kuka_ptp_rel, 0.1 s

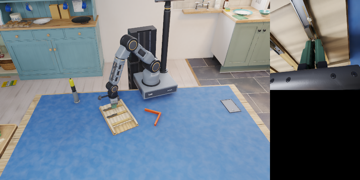R joints 71 34 122 -1 23 21, 178 -355 37, -1 -2 -100, -100 1 0, 6. Torso joints 475. Base. Camera 1340 -518 1085, -76 22 -61, 30 95 -3

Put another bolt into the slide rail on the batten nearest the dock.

GRIP(21.1)
